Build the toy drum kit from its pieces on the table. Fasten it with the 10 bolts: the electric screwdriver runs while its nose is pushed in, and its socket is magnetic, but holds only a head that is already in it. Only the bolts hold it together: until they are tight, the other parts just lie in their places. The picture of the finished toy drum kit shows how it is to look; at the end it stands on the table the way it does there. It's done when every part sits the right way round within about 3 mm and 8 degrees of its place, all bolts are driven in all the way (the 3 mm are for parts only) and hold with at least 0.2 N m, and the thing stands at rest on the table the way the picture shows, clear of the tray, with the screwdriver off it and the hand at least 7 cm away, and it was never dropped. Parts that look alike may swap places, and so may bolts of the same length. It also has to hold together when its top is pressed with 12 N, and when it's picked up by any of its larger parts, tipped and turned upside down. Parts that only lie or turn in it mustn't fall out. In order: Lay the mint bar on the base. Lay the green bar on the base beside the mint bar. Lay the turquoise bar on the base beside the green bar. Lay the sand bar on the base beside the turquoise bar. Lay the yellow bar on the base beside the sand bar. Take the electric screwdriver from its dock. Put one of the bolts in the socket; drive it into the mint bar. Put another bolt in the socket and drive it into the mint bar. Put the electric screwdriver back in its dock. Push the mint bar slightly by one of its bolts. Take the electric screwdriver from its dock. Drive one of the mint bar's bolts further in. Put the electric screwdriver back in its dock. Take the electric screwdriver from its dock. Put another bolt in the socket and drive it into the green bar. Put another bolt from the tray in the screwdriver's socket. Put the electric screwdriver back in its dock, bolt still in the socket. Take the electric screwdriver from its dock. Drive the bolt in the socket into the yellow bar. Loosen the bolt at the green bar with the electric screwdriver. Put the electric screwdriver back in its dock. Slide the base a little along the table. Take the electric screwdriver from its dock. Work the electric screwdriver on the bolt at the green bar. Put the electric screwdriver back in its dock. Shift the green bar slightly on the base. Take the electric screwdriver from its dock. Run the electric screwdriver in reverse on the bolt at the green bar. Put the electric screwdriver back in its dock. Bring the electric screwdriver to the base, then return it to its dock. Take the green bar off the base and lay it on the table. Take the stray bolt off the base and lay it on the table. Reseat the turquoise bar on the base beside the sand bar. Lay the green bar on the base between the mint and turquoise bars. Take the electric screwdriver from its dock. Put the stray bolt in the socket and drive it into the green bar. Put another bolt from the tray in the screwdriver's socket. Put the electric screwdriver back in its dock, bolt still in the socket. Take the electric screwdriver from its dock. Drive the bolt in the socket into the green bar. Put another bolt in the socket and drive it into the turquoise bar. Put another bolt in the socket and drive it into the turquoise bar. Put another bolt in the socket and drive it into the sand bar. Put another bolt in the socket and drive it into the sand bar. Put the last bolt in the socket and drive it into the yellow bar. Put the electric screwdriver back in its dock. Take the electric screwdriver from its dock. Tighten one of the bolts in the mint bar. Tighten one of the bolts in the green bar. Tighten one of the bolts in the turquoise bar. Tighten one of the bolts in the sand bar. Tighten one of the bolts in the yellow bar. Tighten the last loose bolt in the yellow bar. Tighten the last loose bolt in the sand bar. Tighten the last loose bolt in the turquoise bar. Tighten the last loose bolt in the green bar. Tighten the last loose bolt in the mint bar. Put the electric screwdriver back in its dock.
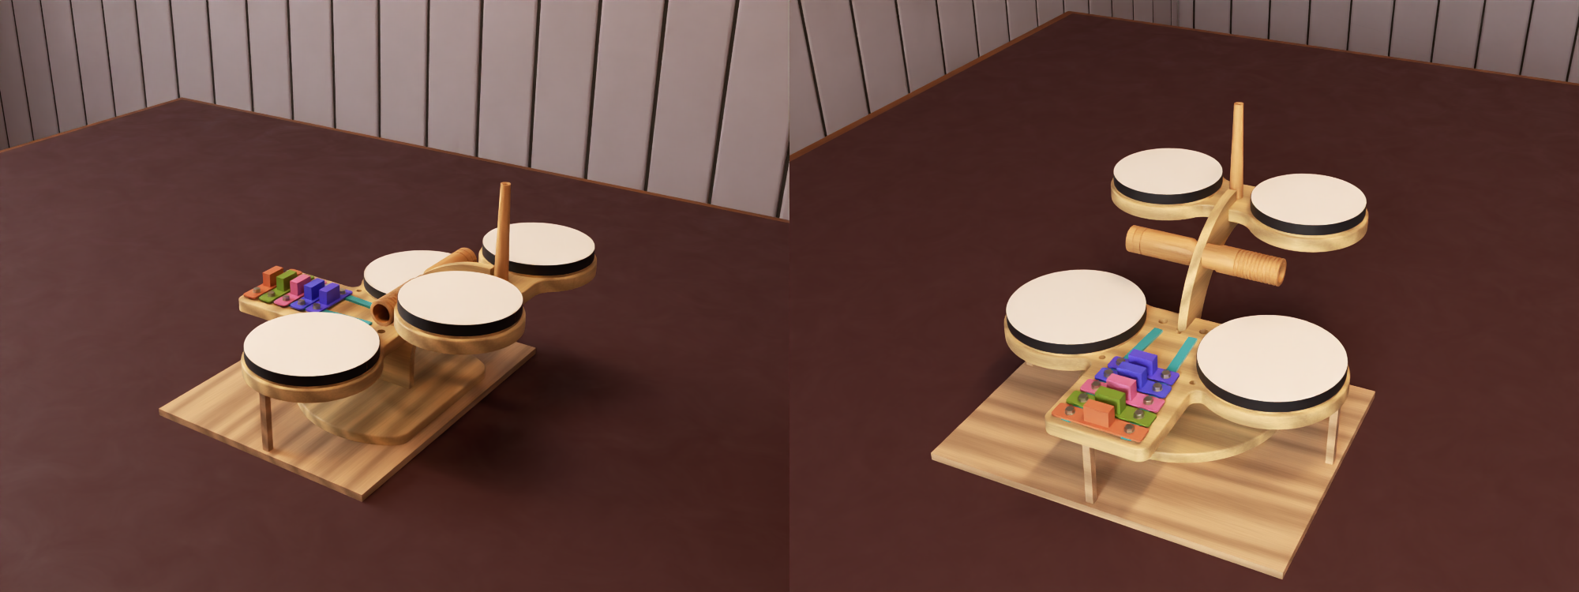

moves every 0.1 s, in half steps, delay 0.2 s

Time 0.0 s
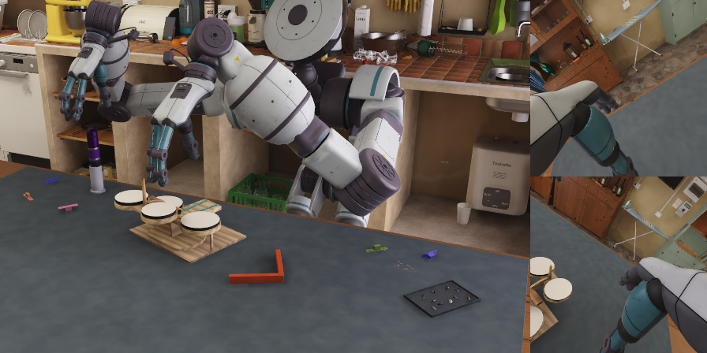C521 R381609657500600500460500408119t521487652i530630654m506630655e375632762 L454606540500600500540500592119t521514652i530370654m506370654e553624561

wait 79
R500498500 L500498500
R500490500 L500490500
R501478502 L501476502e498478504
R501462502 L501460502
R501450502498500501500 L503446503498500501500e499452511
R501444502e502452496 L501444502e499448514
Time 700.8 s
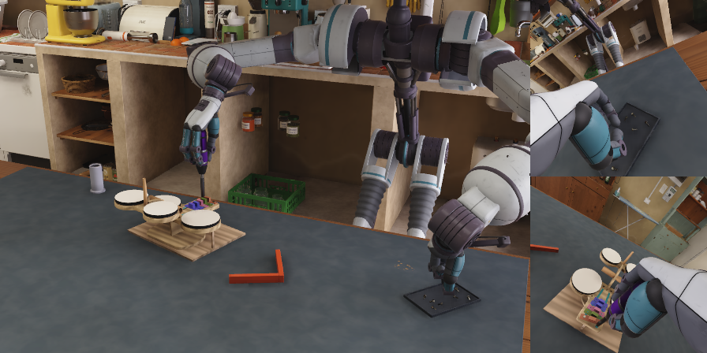C521 R455646661499600496444496417024t522536653i533580654m509581654e446601799 L602689558504600503496503400000t524455633i527428636m509446593e672602599

R498498501497462499500
R498500501500464500500
R498500501500464500500
R498500501499462498500
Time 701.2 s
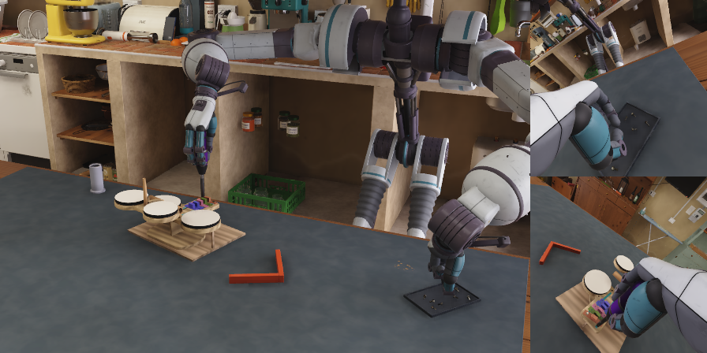C521 R455646662500600496469496405024t522536653i533580654m509581654e446592803 L602689558504600503496503400000t524455633i527428636m509446593e672601599

R496500500499462498500
R497496499499464498500
R499498498499464498500
R499498498500462500500
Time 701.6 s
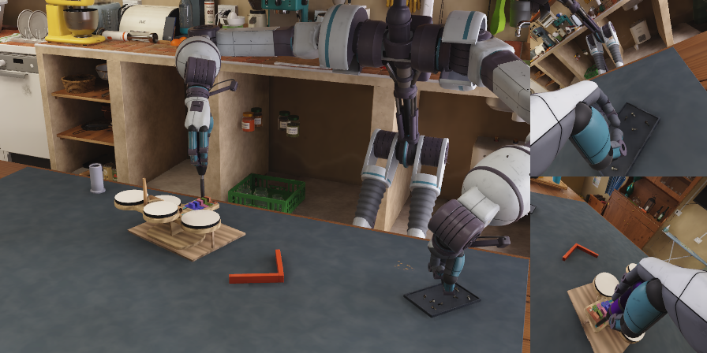C521 R454647662502600496498496400024t522536653i533580654m509581654e446590804 L602689558504600503496503400000t524455633i527428636m509446593e672602599

R500500500500462500500
R500500500500464500500
R498502501500464500500
R498502501502462499500
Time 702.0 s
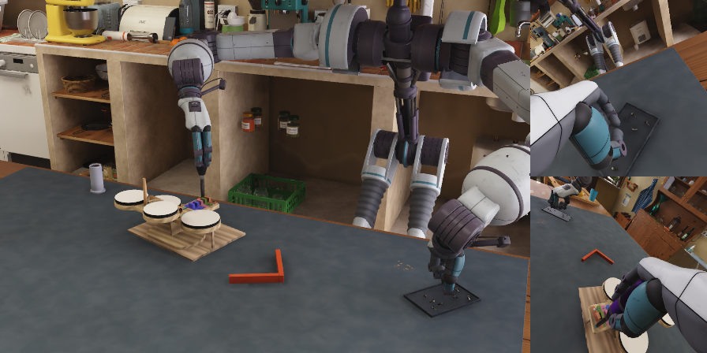C521 R454647662502600496522496403024t522536653i533580654m509582654e446595802 L602689558504600503496503400000t524455633i527428636m509446593e672601599

R500500500502462499500
R499500498502464499500
R499500498500464500500
R500500500500464500500m500486494
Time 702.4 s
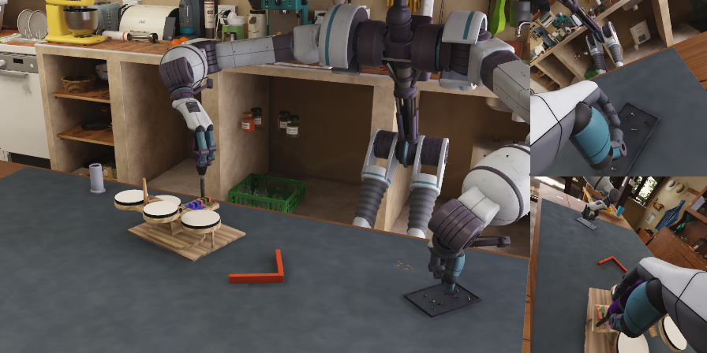C521 R454647662503600497550495414024t522536653i533580654m509582654e445604796 L602689558504600503496503400000t524455633i527428636m509446593e672601599

R500500500502464499500
R500500500502462499500
R499502498503462501500
R500500500503472501500
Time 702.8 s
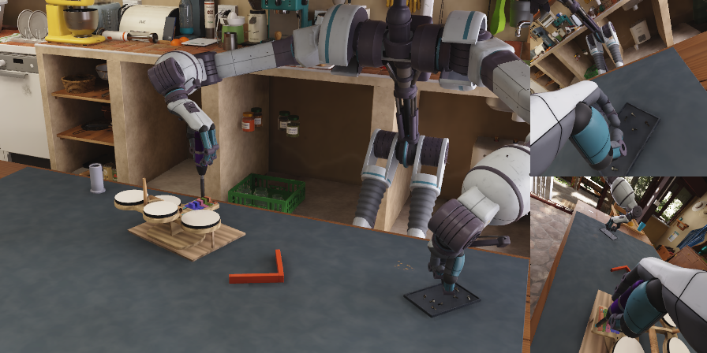C521 R454647662504600497569495428024t522536653i533580654m510582654e445613788 L602688558504600503496503400000t524455633i527428636m509446593e672601599

R500500500503486501500
hold
R500500500500500500500
hold
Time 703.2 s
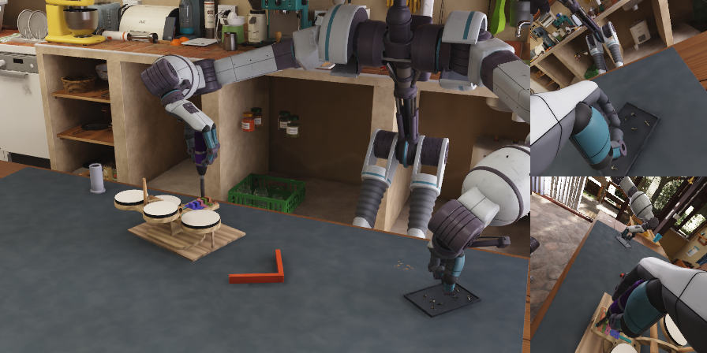C521 R454647662504600499578496438024t522536653i533580654m510581654e445616783 L602689558504600503496503400000t524455633i527428636m509446593e672601599

hold
hold
Re521572477
hold
hold
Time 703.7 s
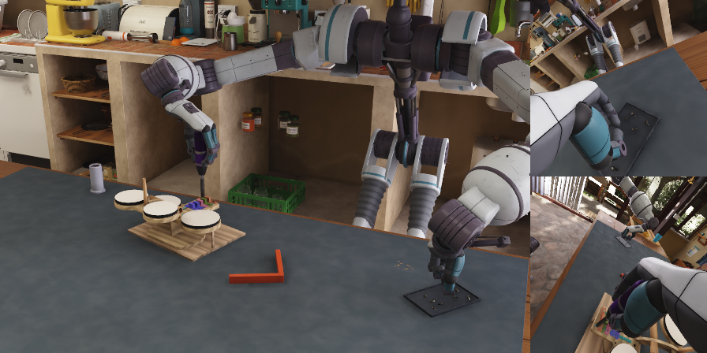C521 R454647662504600499578496437024t522536653i533580654m510581654e447621781 L602689558504600503496503400000t524455633i527428636m509446593e672601598

hold
Rt501523493
hold
hold
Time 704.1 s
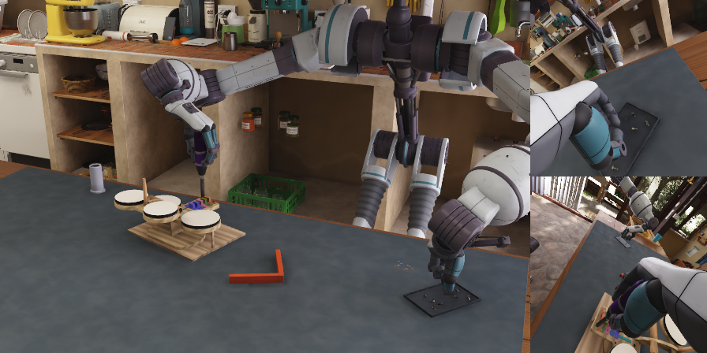C521 R454647662505600498578496437024t522536653i533580654m510582654e448625780 L602689558504600503496503400000t524455633i527428636m509446593e672602598

hold
hold
hold
hold
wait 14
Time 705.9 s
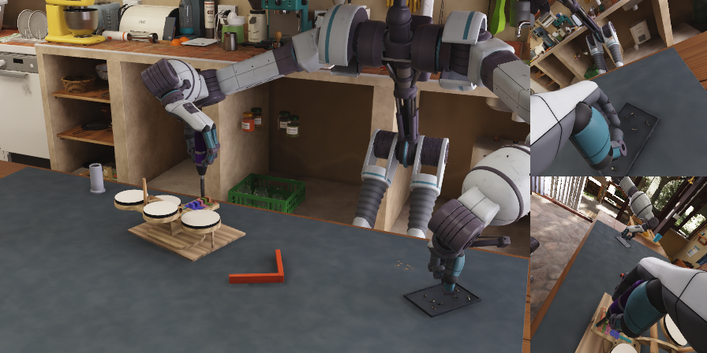C521 R454647662504600499578496437024t522536653i533580654m510582654e448625780 L602689558504600503496503400000t524455633i527428636m509446593e672602598

hold
hold
hold
hold
hold
Rm499486494
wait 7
Rt502523493
hold
hold
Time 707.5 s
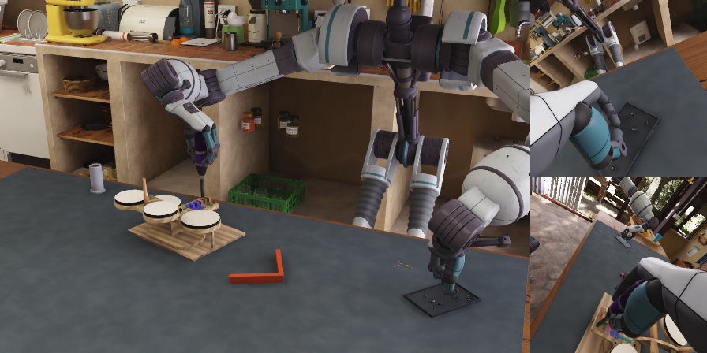C521 R454647662504600499578496437024t522536653i533580654m509582654e448625780 L602689558504600503496503400000t524455633i527428636m509446593e672602598

hold
R500500500500502500500i499491497
R500500500500504500500
R500500500500508500500
R500496500500510500500t501524492m499486494
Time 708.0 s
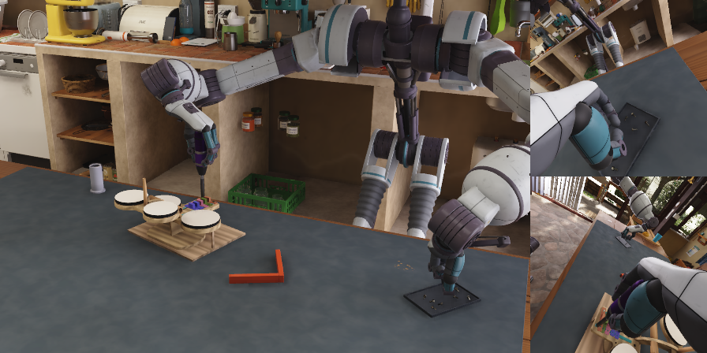C521 R454647662504600499577496436024t522536653i534580654m509581654e448625780 L602689558504600503496503400000t524455633i527428636m509446593e672602598

R499492503500510500500t501525492m499485494
R499486503497512499500
R501476502497524499500
R505472504498538501500
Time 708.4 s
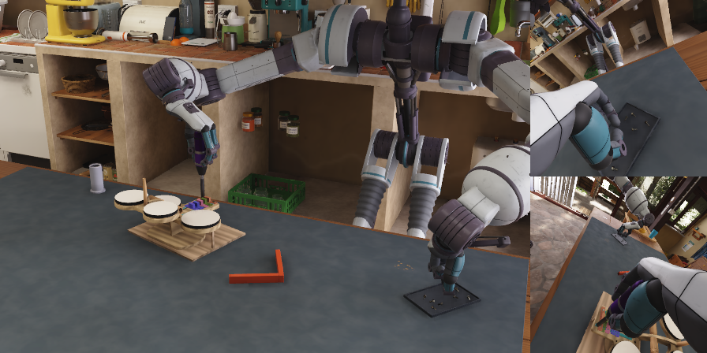C521 R454647662504600499573496432024t522536653i534580654m509581654e448624783 L602689558504600503496503400000t524455633i527428636m509446593e672602598

R505476504498550501500
R504482502497558502500
R503488501498564501500
R503490501498566501500t501524492
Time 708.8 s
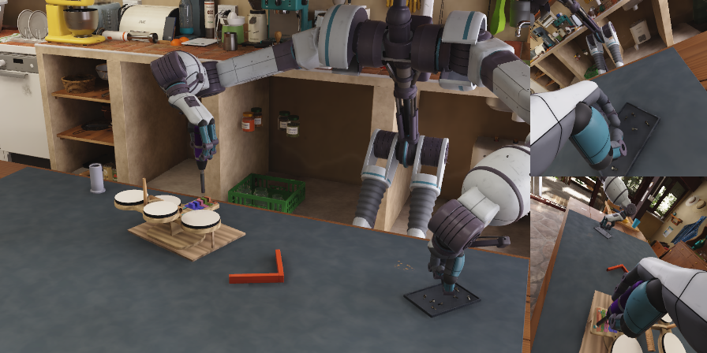C521 R454642662503600497550496413024t522536653i534579654m509581654e448615794 L602689558504600503496503400000t524455633i527428636m509446593e672602599

R503492498497564499500
R503494498498562501500
R503496498498564501500
R501496497498566501500t501525492e501508497
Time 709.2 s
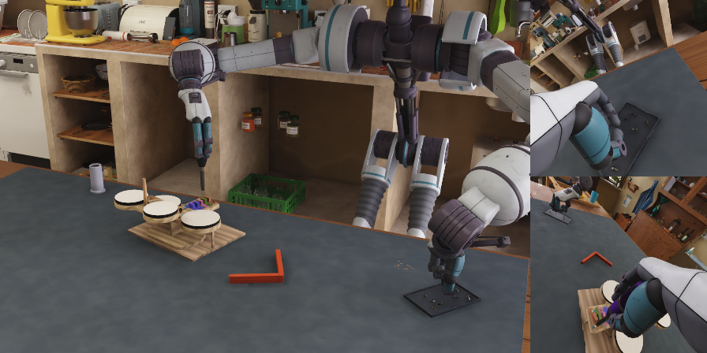C521 R455641662501600496506496400024t522536653i534579654m509581654e448604803 L602689558504600503496503400000t524455633i527428636m509446593e672602599

R502498496498566501500
R501498497499564503500
R501498497499566503500
R501498497501568502500t501524492
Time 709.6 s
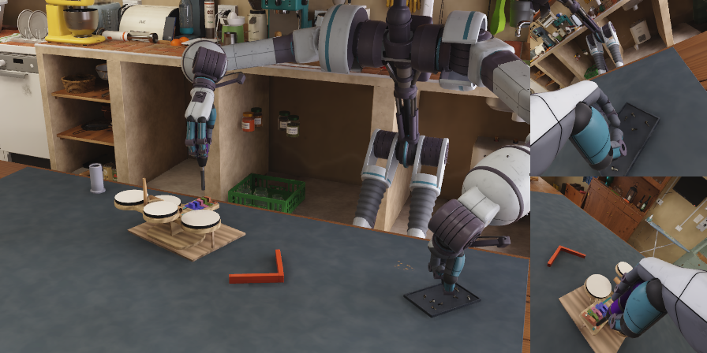C521 R455641662499600495460495408024t522536653i534579654m509581654e448609800 L602689558504600503496503400000t524455633i527428636m509446593e672602599

R502498496501566502500
R502498496501562502500
R502498496501562502500
R501498497504558502500e500536413
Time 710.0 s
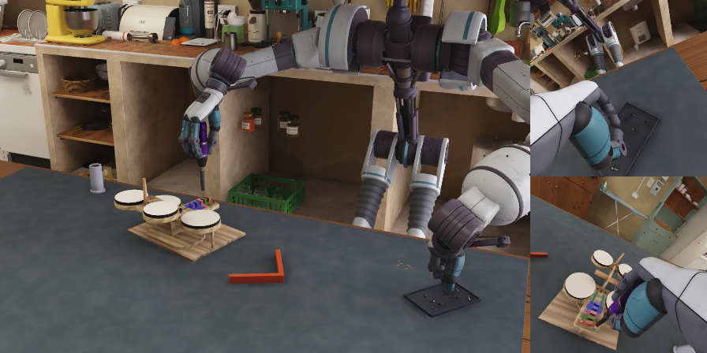C521 R455641661497600496420495441024t522536653i534579654m509581654e448624785 L602689558504600503496503400000t524455633i527428636m509446593e672602598

R501496497504542502500e493500439
R500496500504526502500e489480467
hold
R499498503501504502500
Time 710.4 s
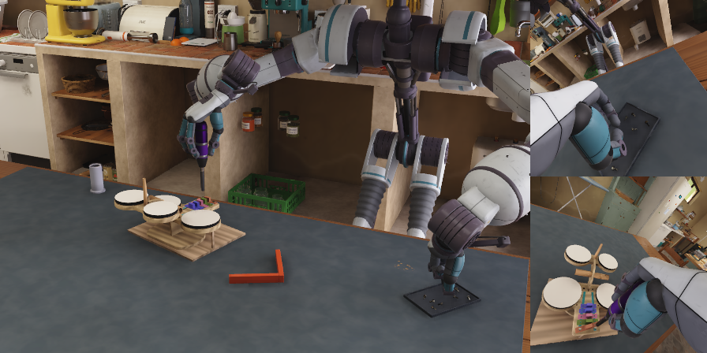C521 R455640661496600498406495467024t522536653i534579654m509581654e448627773 L602689558504600503496503400000t524455633i527428636m509446593e672601599

hold
hold
hold
hold
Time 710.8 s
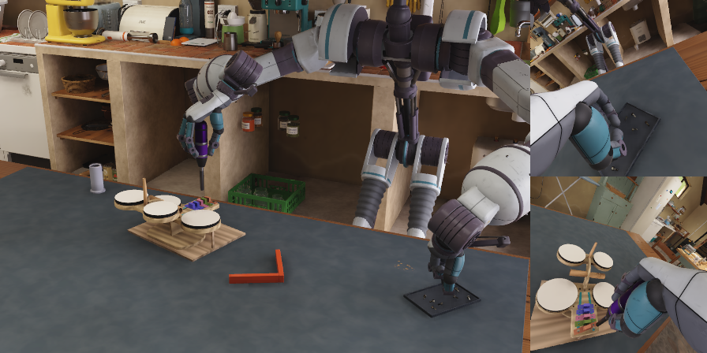C521 R455641661495600498405494470024t522536653i534579654m509581654e448626773 L602689558504600503496503400000t524455633i527428636m509446593e672601599

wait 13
R502504499501500497500e495488503
R502510499t500525492e493482507
R500514500e492482510
R501514502
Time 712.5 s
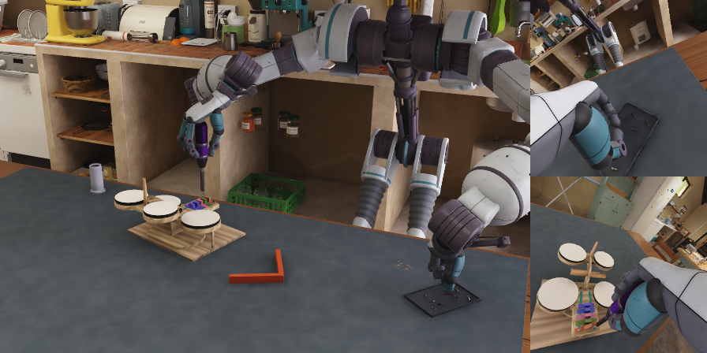C521 R455642661496600499405496470024t522536653i534579654m509581654e447624773 L602689558504600503496503400000t524455633i527428636m509446593e672601599

R501512502t501524492
R501508502
R498506501
hold
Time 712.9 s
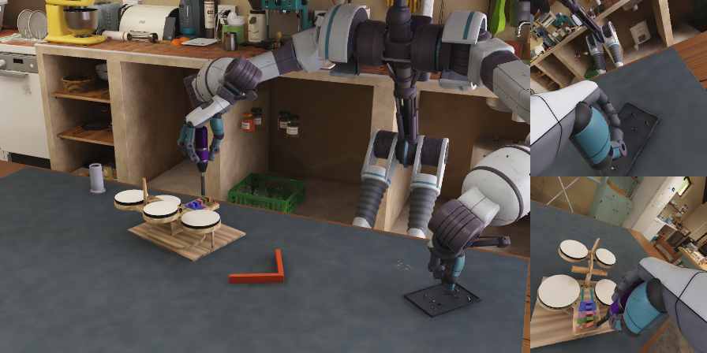C521 R455645661496600499405496470024t522536653i534579654m509581654e447624775 L602689558504600503496503400000t524455633i527428636m509446593e672602599

hold
hold
R501498502
hold
hold
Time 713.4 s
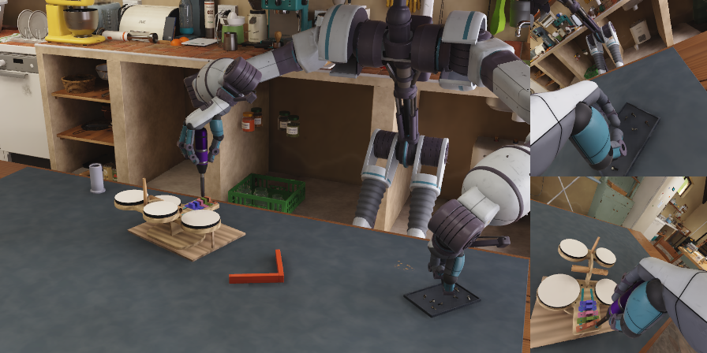C521 R455646661496600499405496470024t522536653i534579654m509581654e447624775 L602689558504600503496503400000t524455633i527428636m509446593e672602599

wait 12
R500500500
hold
R500500500
R500500500
R500502500
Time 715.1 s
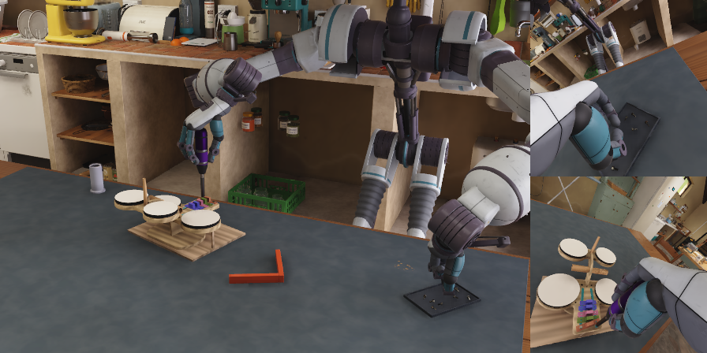C521 R455646661496600499405496470024t522536653i534579654m509581654e447624775 L602689558504600503496503400000t524455633i527428636m509446593e672602598

hold
R500500500502498499500
R500500500502486499500
R501502502500472500500
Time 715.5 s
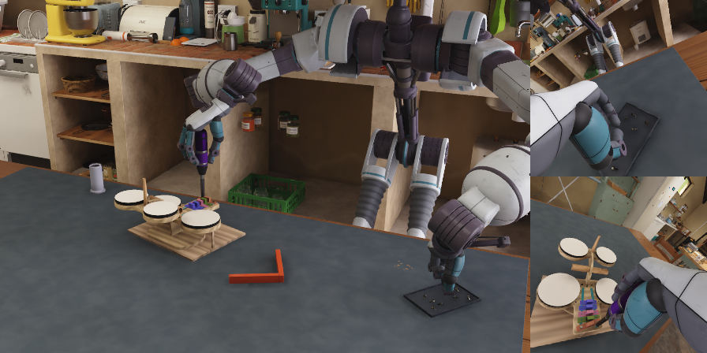C521 R455647661496600499405496470024t522536653i534579654m509581654e447624775 L602689558504600503496503400000t524455633i527428636m509446593e672602598

R502502503500464500500
R502502503500462500500
R499500503499462498500t501525492
R499500503499462498500
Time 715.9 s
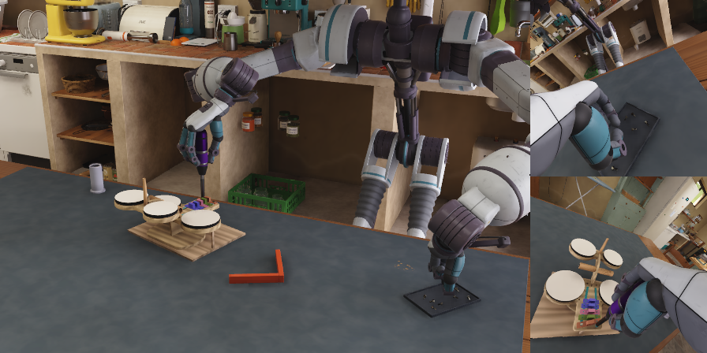C521 R455647661496600499412496452024t522536653i534579654m509581654e446618784 L602688558504600503496503400000t524455633i527428636m509446593e672602599

R499502503499462498500
R501500502499462498500
R500500500499462498500
R500500500499462498500
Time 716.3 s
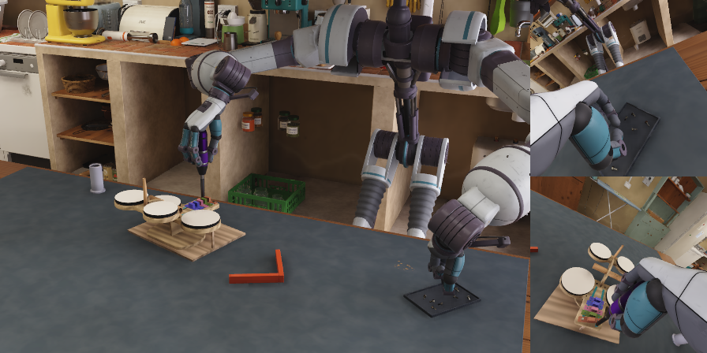C521 R455647662497600498429496430024t522536653i534579654m509581654e445608794 L602689558504600503496503400000t524455633i527428636m509446593e672602599

R501502502499462498500
R502500503499462498500
R500500504499462498500
R499500503499462498500
